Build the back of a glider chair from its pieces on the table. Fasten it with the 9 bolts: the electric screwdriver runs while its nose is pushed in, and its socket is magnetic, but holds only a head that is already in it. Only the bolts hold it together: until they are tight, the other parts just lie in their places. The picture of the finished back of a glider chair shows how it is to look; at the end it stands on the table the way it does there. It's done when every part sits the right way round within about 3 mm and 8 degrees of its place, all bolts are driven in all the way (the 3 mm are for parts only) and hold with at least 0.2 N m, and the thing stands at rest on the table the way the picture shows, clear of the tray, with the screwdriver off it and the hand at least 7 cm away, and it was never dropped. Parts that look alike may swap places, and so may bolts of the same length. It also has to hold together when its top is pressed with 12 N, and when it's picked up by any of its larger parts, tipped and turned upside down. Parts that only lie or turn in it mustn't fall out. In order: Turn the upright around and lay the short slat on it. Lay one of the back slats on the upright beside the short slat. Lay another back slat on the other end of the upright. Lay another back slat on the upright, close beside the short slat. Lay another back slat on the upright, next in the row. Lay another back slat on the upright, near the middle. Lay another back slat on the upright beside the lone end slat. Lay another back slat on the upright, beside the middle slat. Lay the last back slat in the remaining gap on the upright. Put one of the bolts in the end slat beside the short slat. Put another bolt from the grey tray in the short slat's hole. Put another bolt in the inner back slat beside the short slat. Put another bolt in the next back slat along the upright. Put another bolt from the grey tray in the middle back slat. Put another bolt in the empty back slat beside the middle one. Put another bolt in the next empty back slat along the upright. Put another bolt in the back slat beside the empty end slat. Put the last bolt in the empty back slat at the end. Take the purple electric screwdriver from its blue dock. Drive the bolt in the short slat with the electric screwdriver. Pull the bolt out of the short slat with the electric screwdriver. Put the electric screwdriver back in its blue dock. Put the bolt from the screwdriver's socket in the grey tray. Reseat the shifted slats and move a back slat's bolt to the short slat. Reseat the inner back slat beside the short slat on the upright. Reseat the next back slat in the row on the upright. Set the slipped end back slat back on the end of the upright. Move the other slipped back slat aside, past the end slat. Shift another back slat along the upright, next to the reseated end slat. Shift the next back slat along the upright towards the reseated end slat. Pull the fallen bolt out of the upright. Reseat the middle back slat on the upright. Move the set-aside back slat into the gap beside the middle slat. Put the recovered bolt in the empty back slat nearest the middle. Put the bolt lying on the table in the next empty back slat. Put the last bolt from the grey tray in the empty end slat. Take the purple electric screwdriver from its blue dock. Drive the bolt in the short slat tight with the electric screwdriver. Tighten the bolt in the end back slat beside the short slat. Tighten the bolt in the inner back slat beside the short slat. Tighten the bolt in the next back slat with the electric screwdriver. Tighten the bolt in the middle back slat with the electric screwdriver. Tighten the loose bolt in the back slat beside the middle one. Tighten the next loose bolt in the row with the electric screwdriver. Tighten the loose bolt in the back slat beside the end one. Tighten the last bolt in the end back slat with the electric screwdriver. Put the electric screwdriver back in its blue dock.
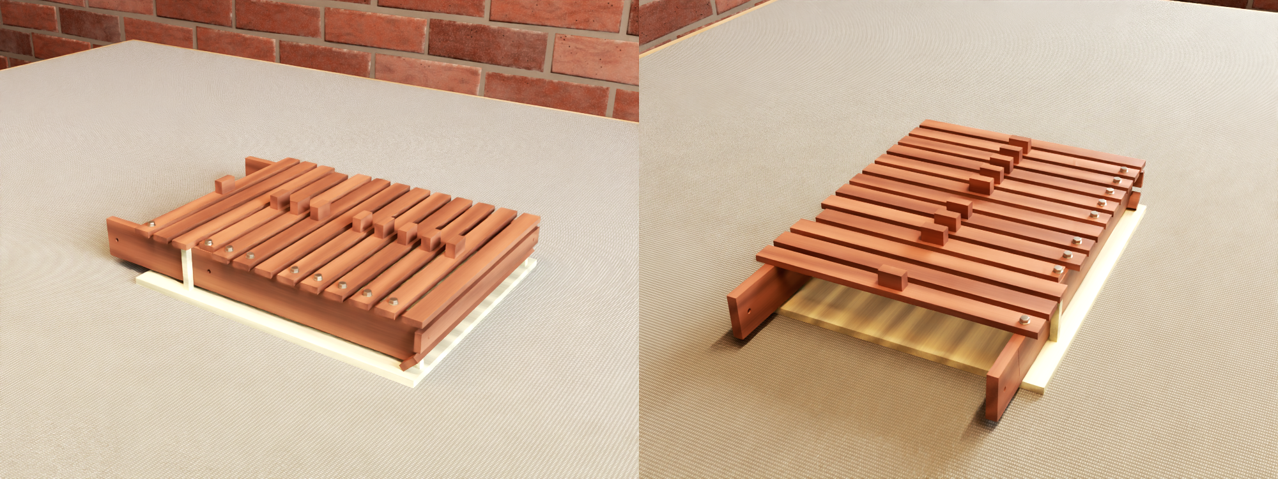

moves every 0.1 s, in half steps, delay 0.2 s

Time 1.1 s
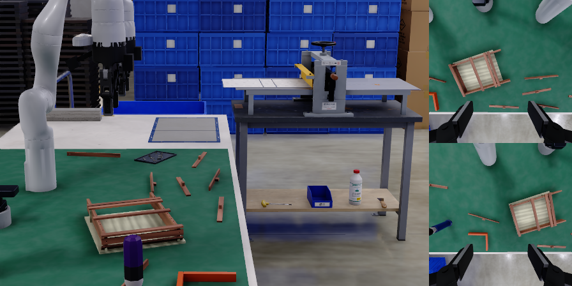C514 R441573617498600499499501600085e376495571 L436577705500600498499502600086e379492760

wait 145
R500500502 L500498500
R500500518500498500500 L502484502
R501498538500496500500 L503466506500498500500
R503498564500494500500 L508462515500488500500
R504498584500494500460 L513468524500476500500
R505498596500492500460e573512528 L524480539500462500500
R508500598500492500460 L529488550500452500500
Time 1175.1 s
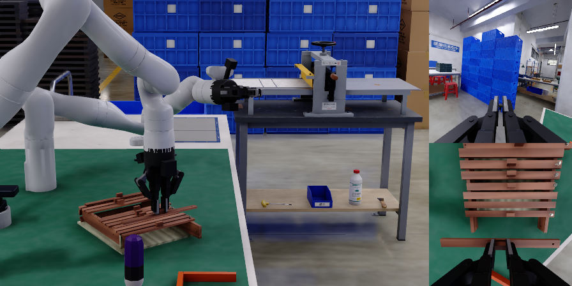C514 R465637637497600501581502558017e423511589 L527574691561486422421491440006e447621816

R477500540 L475498506497514490500
R477498540 L470502502497516490500
R476500542 L466502505499518490500
R472502546 L460514506501520490500e487422522
R471504551 L456516506503522490500e490446516
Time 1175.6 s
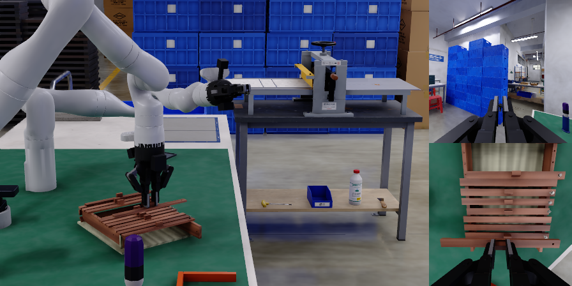C514 R458637648497600501581502559017e422510597 L519572692548476415413497451006e443605826

R469502553 L450526505505526489500e491464509
R464504562 L443536508507530491500
R461504568 L437550511509532491500
R458508573 L433562515511534492500
R456512575 L432576520515534494500
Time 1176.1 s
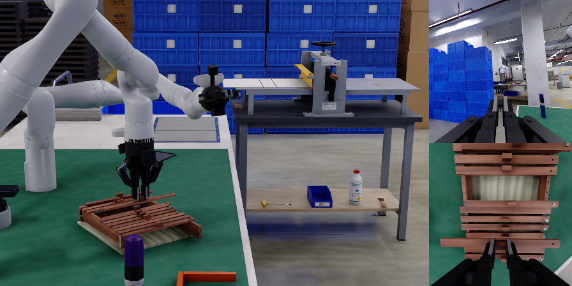C514 R450637662497600501581502559017e422510606 L507578694526475407405507471006e440591831

R456516573 L433584525518534498500
R462516562 L434588531518536500500
R472518546 L437590537520534501500
R484520529 L443592540522532501500
R492516515 L448590546523530503500
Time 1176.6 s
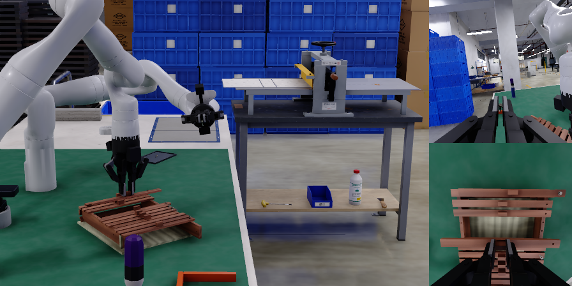C514 R439641681497600500581502559017e422513622 L489597701497486401401512502006e439585831

R497512506 L450592547523530505500
R500506502 L454588549523528507500
L458582546523526507500
L464572543521522505500
L471558538519518505500
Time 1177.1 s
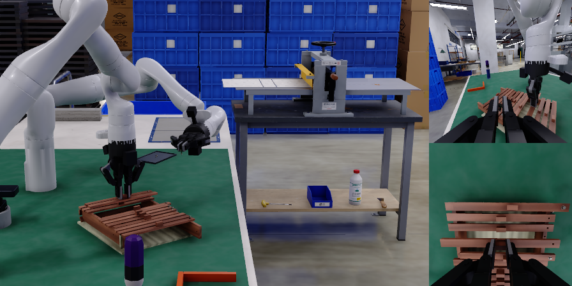C514 R436645685497600501581502559017e423515626 L476619712474503404404506527006e440583829

L480544529515512504500
L487530520508508503500
L493518509504506501500
L498512502
L500504500502502500500
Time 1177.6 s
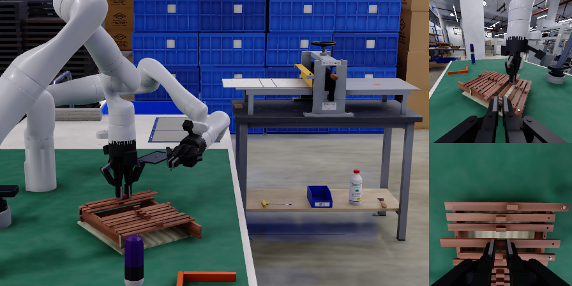C514 R437645685497600501581502559017e423515626 L468634723459516410409496541006e442583827

L500502500
hold
hold
hold
hold
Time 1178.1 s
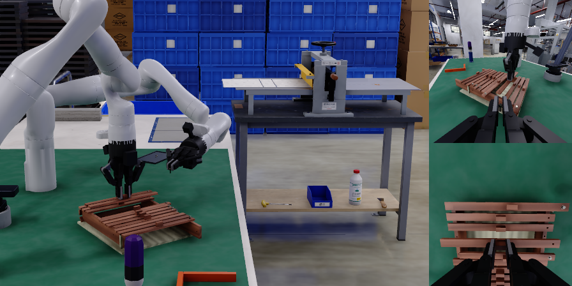C514 R437645685497600501581502559017e423515626 L468636724457517411410495543006e443584826

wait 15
R500502500
R500512500502500500500
R498520498
R498520500502500500500
R500514502
R500512500
